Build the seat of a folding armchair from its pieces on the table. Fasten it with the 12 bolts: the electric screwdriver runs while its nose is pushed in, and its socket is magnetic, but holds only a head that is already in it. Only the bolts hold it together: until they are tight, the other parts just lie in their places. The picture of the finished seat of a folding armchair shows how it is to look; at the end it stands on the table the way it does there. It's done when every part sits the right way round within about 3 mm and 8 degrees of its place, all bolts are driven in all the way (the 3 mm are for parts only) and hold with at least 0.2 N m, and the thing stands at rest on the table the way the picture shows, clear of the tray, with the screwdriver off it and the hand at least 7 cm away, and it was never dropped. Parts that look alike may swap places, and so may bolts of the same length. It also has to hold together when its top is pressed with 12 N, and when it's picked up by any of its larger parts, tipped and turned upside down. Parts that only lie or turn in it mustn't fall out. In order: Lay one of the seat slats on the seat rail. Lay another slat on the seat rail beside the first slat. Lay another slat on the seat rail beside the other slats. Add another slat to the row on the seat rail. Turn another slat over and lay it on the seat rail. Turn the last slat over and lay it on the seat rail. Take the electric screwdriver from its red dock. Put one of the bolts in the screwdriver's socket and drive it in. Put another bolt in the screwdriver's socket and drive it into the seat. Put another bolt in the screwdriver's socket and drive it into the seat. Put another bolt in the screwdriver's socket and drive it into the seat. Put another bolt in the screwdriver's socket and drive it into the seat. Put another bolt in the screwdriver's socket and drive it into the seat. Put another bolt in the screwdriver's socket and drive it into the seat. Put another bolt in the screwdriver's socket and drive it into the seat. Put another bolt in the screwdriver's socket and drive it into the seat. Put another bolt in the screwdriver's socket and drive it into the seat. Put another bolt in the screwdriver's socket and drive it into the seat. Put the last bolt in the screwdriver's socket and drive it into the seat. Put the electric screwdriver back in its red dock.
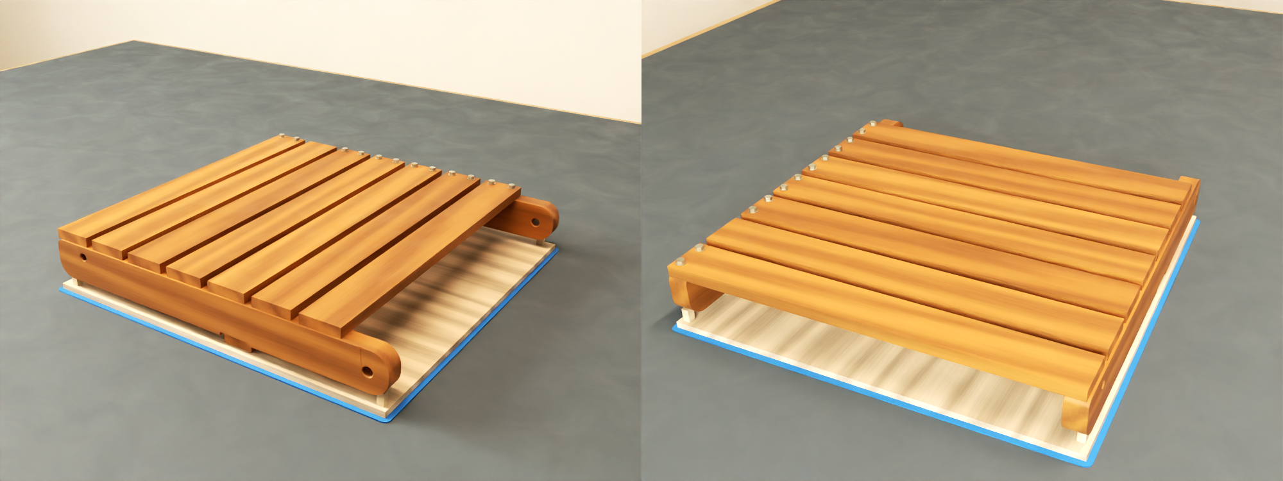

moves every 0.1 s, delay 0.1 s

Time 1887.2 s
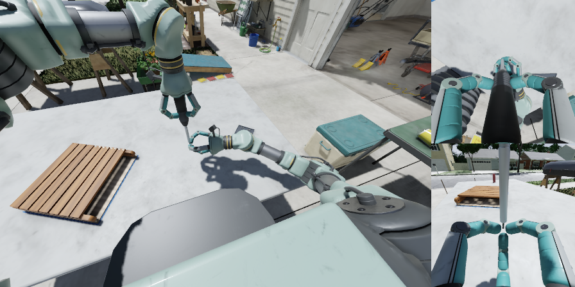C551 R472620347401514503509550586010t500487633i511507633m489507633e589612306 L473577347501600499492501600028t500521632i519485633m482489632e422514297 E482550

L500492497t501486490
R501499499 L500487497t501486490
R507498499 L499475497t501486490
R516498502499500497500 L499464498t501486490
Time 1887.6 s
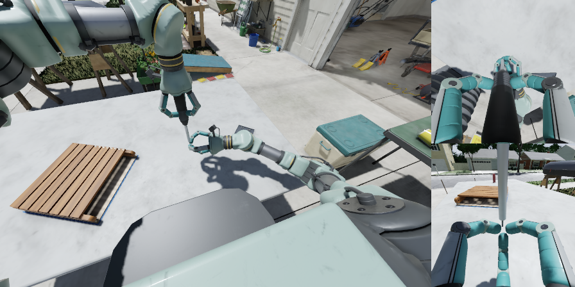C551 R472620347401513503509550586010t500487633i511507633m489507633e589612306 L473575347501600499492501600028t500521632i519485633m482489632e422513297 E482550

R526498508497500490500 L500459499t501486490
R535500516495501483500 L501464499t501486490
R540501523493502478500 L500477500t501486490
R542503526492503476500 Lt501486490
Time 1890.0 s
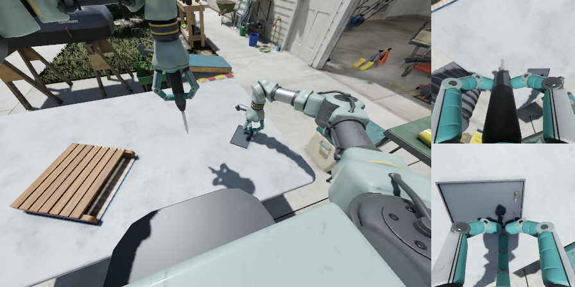C551 R548638389500600500583500556010t500487633i511507633m489507633e589566332 L473560347501600499492501600028t500521632i518486633m482490632e426505293 E482550

Lt501485490
Lt501485490
Lt501485490
Lt501485490
Lt501485490
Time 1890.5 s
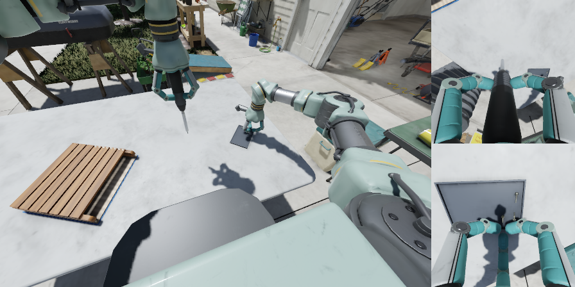C551 R548639389500600501583500556010t500487633i511507633m489507633e589566332 L473560347501600499492501600028t500521632i518486633m482490632e426505293 E482550

Lt501485490
Lt501485490
Lt501485490
Lt501485490
Lt501485490
Lt501485490
Lt501485490
Lt501485490
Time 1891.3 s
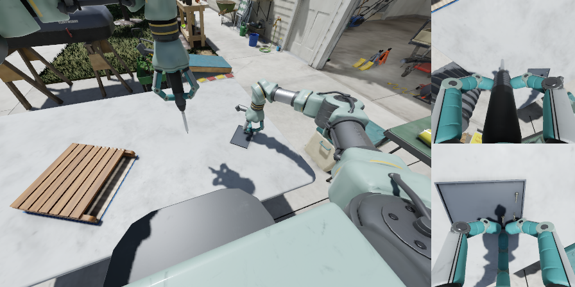C551 R548639389500600501583500556010t500487633i511507633m489507633e589566332 L473560347501600499492501600028t500521632i518486633m482490632e426505293 E482550

Lt501485490
Lt501485490
Lt501485490
Lt501485490
Lt501485490
Lt501485490
Lt501485490
Lt501485490
Lt501485490
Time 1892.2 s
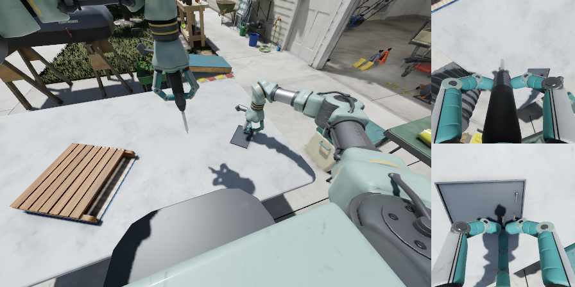C551 R548639389500600501583500556010t500487633i511507633m489507633e589566332 L473560347501600499492501600028t500521632i518486633m482490632e426505293 E482550

Lt501485490
Lt501485490
Lt501485490
Lt501485490
Lt501485490
Lt501485490
Lt501485490
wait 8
Lt501485489
Lt501485489
hold
hold
hold
hold
hold
hold
Lt501485489
Lt501485489
Lt501485489
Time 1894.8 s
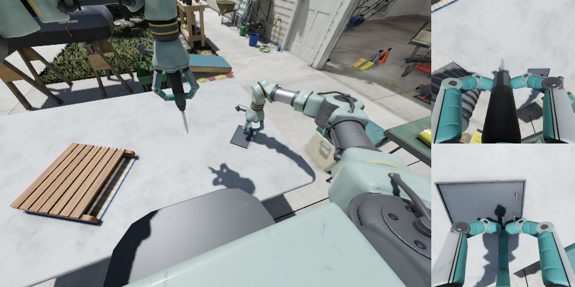C551 R548639389500600501583500556010t500487633i511507633m489507633e589566332 L473560347501600499492501600028t500521632i518485633m482490632e426505293 E482550

Lt501485489
Lt501485489
R500499498 Lt501485489
R500503498 Lt501485489
R500509498500499499500 Lt501485489
R500512498 Lt501485489
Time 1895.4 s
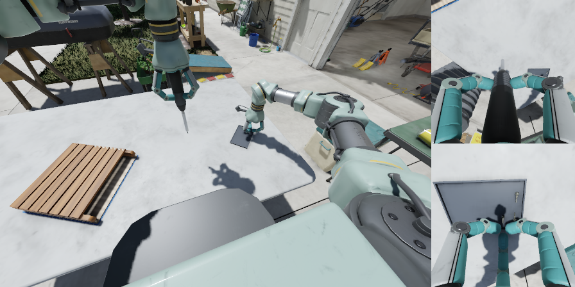C551 R548640389500600501583500556010t500487633i511507633m489507633e589566332 L473560347501600499492501600028t500521632i518485633m482490632e426505293 E482550

R500512499 Lt501485489
R499509499 Lt501485489
R498506499 Lt501485489
R498504498 Lt501485489
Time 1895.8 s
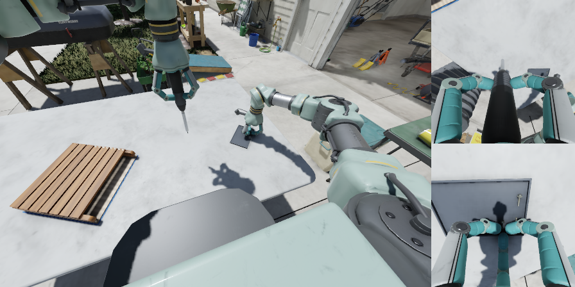C551 R548645389500600500582500557010t500487633i511507633m489507633e587569332 L473560347501600499492501600028t500521632i518485633m482490632e426505293 E482550

R499503498t500504499i497498499m502498500 Lt501485489
R499504498t500506499i495497499m503498501 Lt501485489
Lt501485489
Rt500505500i496497500m502499502 Lt501485489
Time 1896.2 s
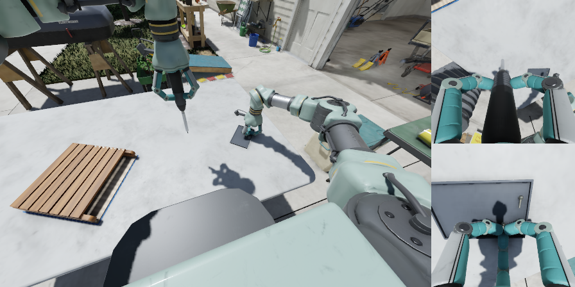C551 R548646390500600501582499557001t500492632i508505632m493504630e587569333 L473560347501600500492501600028t500521632i518485633m482490632e426505294 E482550

Ri496497500m502499502 Lt501485489
R500503498t500500499i500500499 Lt501485489
R500503498t500499499i500500499m503498501 Lt501485489
R500501498t500503498i496497498m501499500 Lt501485489
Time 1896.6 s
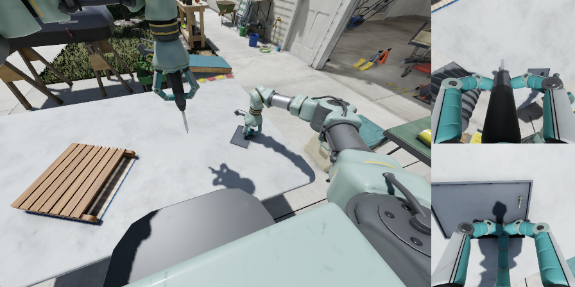C550 R548646390500600501582499557000t500492633i508505633m494504631e587569333 L473560347501600500492501600028t500521632i518485633m482490632e426505294 E482550

R499498498t500506497i493496496m503498498 Lt501485489
R500495498 Lt501485489
R500492499m503498498 Lt501485489
R501488499 Lt501485489
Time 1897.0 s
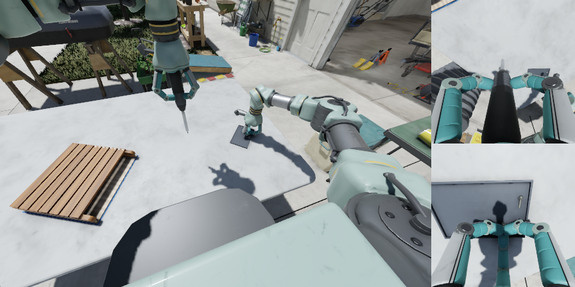C551 R548645389500600500582499557000t500493633i507504633m494504631e587569332 L473560347501600499492501600028t500521632i518485633m482490632e426505293 E482550

R500486498 Lt501485489
R500485498 Lt501485489
R500485499 Lt501485489
R500489500 Lt501485489
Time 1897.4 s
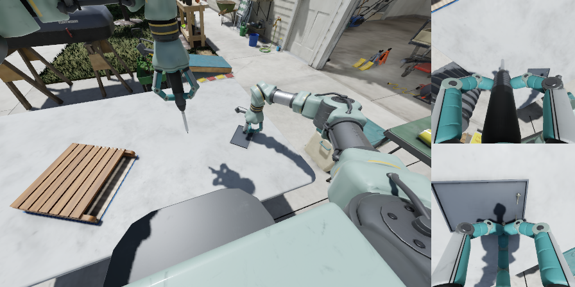C551 R548641389500600501582499557000t500493633i507504633m494504631e588567333 L473560347501600499492501600028t500521632i518485633m482490632e426505293 E482550

R500494499 Lt501485489
Lt501485489
Lt501485489i480516482
Lt501485489
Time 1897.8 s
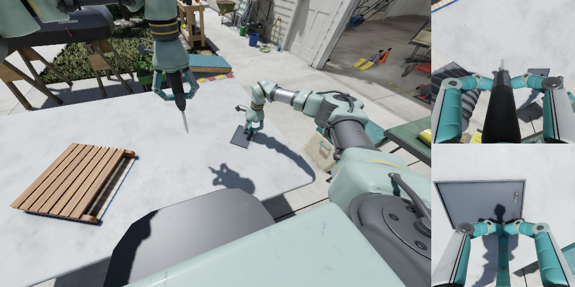C551 R548639389500600500582500557000t500493633i507504633m494504631e588565333 L473560347501600499492501600028t500521632i518486633m482490632e426505293 E482550

Lt501485489
Lt501485489
Lt501485489
Lt501485489
Lt501485489
Lt501485489
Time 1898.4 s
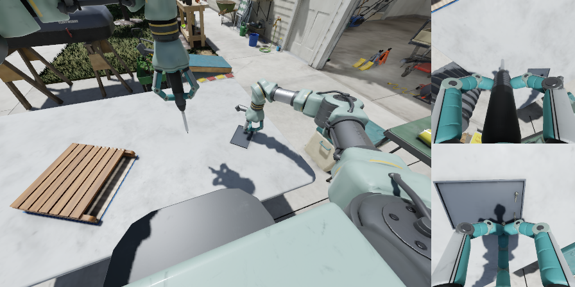C551 R548639389500600500582499557000t500493633i507504633m494504631e588565333 L473560347501600499492501600028t500521632i519486633m482490632e426505293 E482550

Lt501485489
Lt501485489i479516482
Lt501485489
Lt501485489
Lt501485489
Lt501485489
Lt501485489
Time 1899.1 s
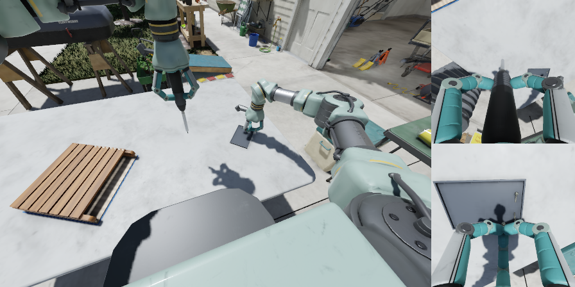C551 R548639389500600500582499557000t500493633i507504633m494504631e588565333 L473560347501600499492501600028t500521632i519486633m482490632e426505293 E482550

Lt501485489
Lt501485489
Lm517509489
Ri495495496
Lt501485489
Lt501485489
Lt501485489
hold
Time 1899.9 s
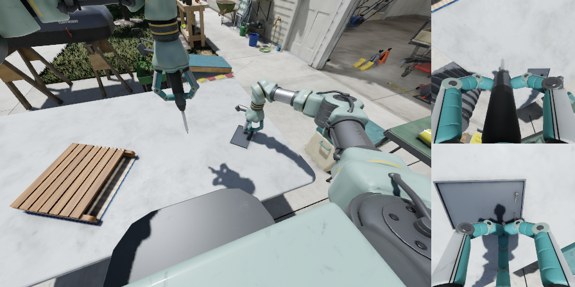C551 R548639389500600500582500557000t500493633i507504633m494504631e588565333 L473560347501600499492501600028t500521632i519486633m482490632e426505293 E482550

Li480516483
hold
Lt501485489
Lt501485489i479516482
Lt501485489
Li480516483
Lt501485489
hold
Lt501485489
Lt501485489
Lt501485489
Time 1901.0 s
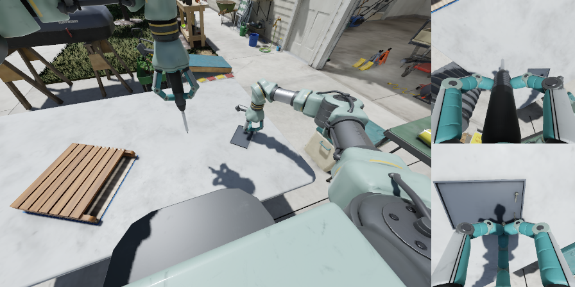C551 R548639389500600500582500557000t500493633i507504633m494504631e588565333 L473560347501600499492501600028t500521632i519486633m482490632e426505293 E482550

Lt501485489m516509489
Lt501485489 B500500499
Lt501485489i479516482 B498503493
Lt501485489 B493508482
Lt501485489 B489515468
Lt501485489 B485521456
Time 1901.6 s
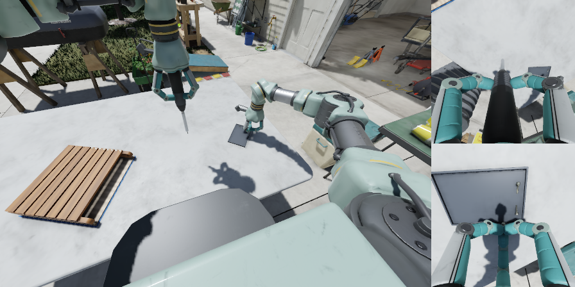C551 R548639389500600500582500557000t500493633i507504633m494504631e587565333 L473560346501600499492501600028t500521632i518486633m482490632e425505292 E482550

Lt501485489 B481525445
Lt501485489 B479529437
Lt501485489 B477533430
Lt501485489 B476535426
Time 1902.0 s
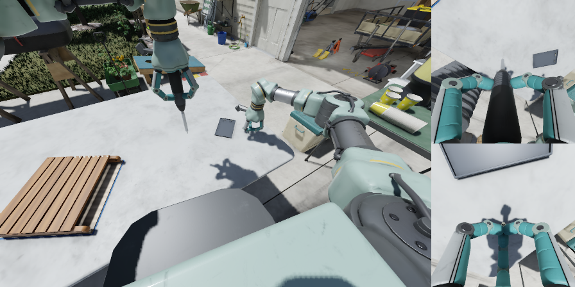C551 R548639389500600501582499557000t500493633i507504633m494504631e587565337 L473560346501600500492501600028t500521632i518486633m482490632e424505293 E482550

Lt501485489 B476535424
Lt501485489 B476535425
Lt501485489 B477533429
Lt501485489 B479530435
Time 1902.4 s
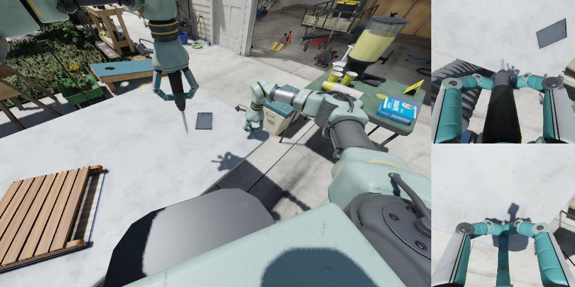C551 R548639390500600500582500557000t500493633i507504633m494504631e586565337 L473560347501600499492501600028t500521632i518486633m482490632e425505293 E482550

Lt501485489 B481526444
Lt501485489 B484521454
Lt501485489 B489515466
Lt501485489 B493509479
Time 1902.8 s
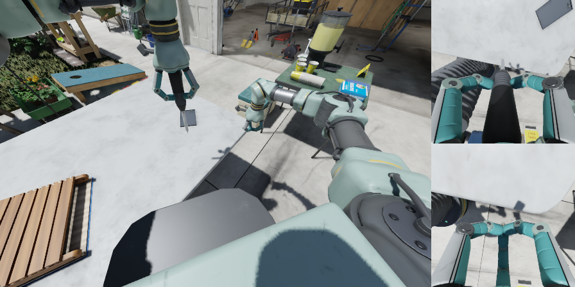C550 R548639390500600501582499557000t500493633i507504633m494504631e588566336 L473560347501600500492501600028t500521632i518486633m482490632e426505294 E482550

Lt501485489
Lt501485489
Lt501485489
Lt501485489
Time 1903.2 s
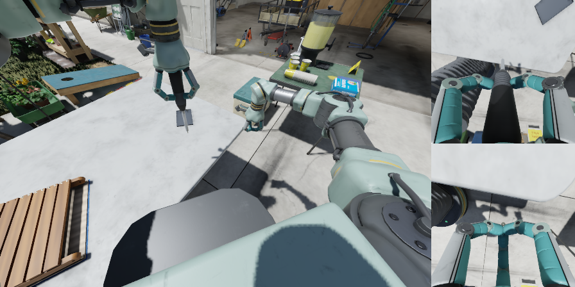C551 R548639390500600500582500557000t500493633i507504633m494504631e588566333 L473560347501600499492501600028t500521632i518486633m482490632e426505294 E482550

Lt501485489
Lt501485489
Lt501485489
Lt501485489
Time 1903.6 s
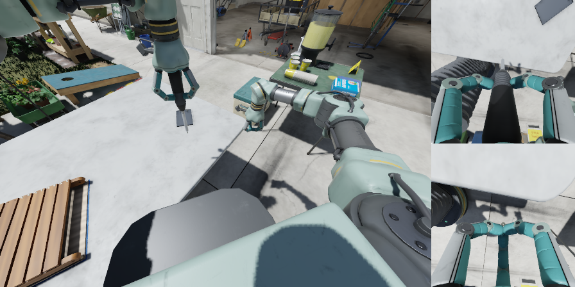C551 R548639390500600501582499557000t500493633i507504633m494504631e589565333 L473560347501600500492501600028t500521632i518486633m482490632e426505293 E482550

Lt501485489
Lt501485489
Lt501485489m516508489
Lt501485489
Lt501485489i480516482
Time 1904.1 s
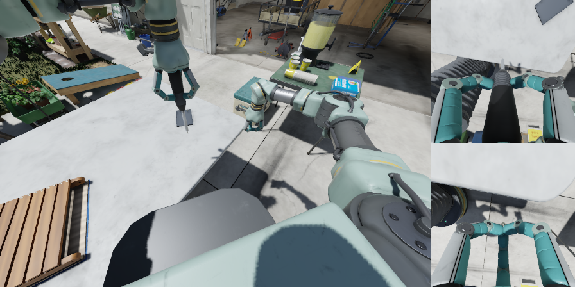C551 R548639389500600500582500557000t500493633i507504633m494504631e588565333 L473560347501600499492501600028t500521632i518486633m482490632e426505293 E482550

Lt501485489
Lt501484489
Lt501484489 E502500
Lt501484489 E515500
Lt501485489 E539500
Lt501485489 E570500
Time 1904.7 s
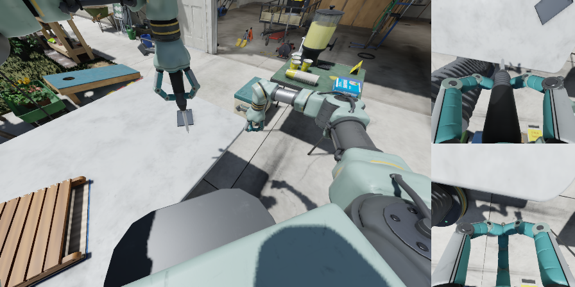C551 R550639389500600500583500556000t500493633i507504633m494504631e590565331 L475560347501600499493501600028t500521632i519486633m482490632e427505294 E482550

Lt501484489 E601500
Lt501484489 E627500
Lt501484489 E646500
Lt501484489 E656500
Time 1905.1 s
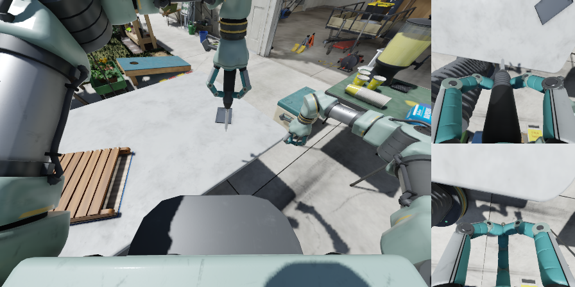C551 R604639360500600500598500521000t500493633i507504633m494504631e620565292 L519560348501600499530501595028t500521632i519486633m482490632e455505317 E504550

Lt501484489i480516483 E656500
Lt501484489 E647500
Lt501484489 E629500
Lt501484489 E602500
